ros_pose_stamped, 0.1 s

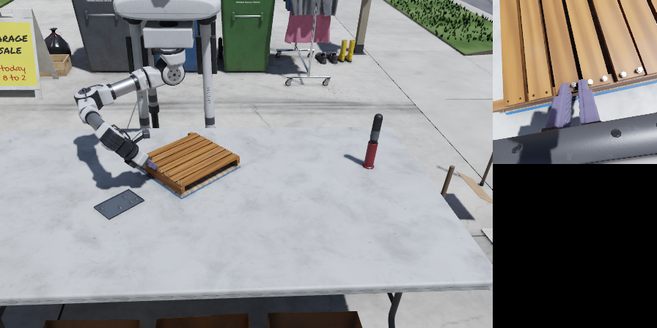R 637 -49 830, -44 48 -76, 75 66 -2, 11. Base. Camera 2018 202 1727, -84 6 -54, 6 100 2
pose: {position: {x: 0.6371, y: -0.0488, z: 0.8295}, orientation: {x: -0.388, y: -0.855, z: -0.135, w: 0.317}}
gripper: {position: 0.0110}
base: {forward: 0.0000, left: 0.0000, turn_left: 0.000}

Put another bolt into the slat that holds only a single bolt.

pose: {position: {x: 0.6433, y: -0.0561, z: 0.8317}, orientation: {x: -0.467, y: -0.819, z: -0.112, w: 0.314}}
gripper: {position: 0.0140}
base: {forward: 0.0000, left: 0.0002, turn_left: 0.000}
